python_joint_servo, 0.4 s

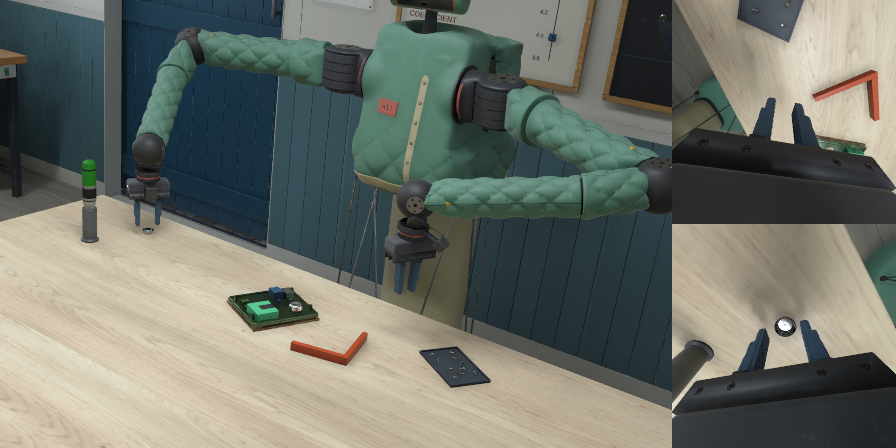R joints 90 87 -118 117 76 -65 -25, 534 -561 37, 0 0 -100, -86 52 0, 44. L joints 80 66 -97 130 76 -80 -50, 561 287 131, 0 0 -100, 90 -44 0, 24. Torso joints 692. Base. Camera 2083 1066 898, -79 -51 -35, -57 82 9
right.servo_j([1.575, 1.514, -2.062, 2.050, 1.331, -1.136, -0.437])
right.gripper.move(0.044)
left.servo_j([1.402, 1.149, -1.699, 2.273, 1.329, -1.399, -0.875])
left.gripper.move(0.024)
torso.move(0.692)
base.move(0.000, 0.000, 0.000)

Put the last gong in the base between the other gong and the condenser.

right.servo_j([1.542, 1.491, -2.072, 2.034, 1.311, -1.095, -0.420])
left.servo_j([1.402, 1.150, -1.699, 2.273, 1.330, -1.399, -0.874])
